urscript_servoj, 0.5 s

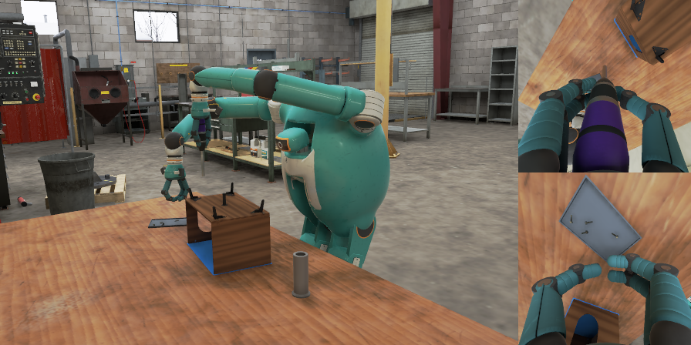R joints 72 76 -80 98 -90 63 18, 466 -339 851, 7 8 -99, -94 -33 -9, 7, tips 0 -13 129, 12 11 130, -12 11 131. L joints 120 3 -73 52 -74 93 115, 407 -203 1092, 1 -4 -100, 77 64 -1, 21, tips 0 19 144, 12 -19 146, -12 -17 146. Torso joints 484. Base. Camera 1099 1338 1319, -51 -84 -20, -85 52 -3
servoj([1.2520, 1.3254, -1.3932, 1.7059, -1.5700, 1.1030, 0.3055]) # right
rq_move(241) # right
set_thumb([0.000, -0.013, 0.129]) # right
set_index([0.012, 0.011, 0.130]) # right
set_middle([-0.012, 0.011, 0.131]) # right
servoj([2.0931, 0.0489, -1.2813, 0.9027, -1.2904, 1.6187, 2.0057]) # left
rq_move(213) # left
set_thumb([0.000, 0.019, 0.144]) # left
set_index([0.012, -0.019, 0.146]) # left
set_middle([-0.012, -0.017, 0.146]) # left
set_torso([0.484])
set_base([0.000, 0.000, 0.0000])

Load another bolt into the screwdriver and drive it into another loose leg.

servoj([1.2405, 1.3276, -1.3905, 1.7222, -1.6288, 1.1128, -0.5336]) # right
set_index([0.012, 0.011, 0.131]) # right
servoj([2.0939, 0.0492, -1.2804, 0.9024, -1.2897, 1.6200, 2.0056]) # left
rq_move(243) # left
set_thumb([0.000, -0.010, 0.129]) # left
set_index([0.012, 0.006, 0.135]) # left
set_middle([-0.012, 0.004, 0.136]) # left
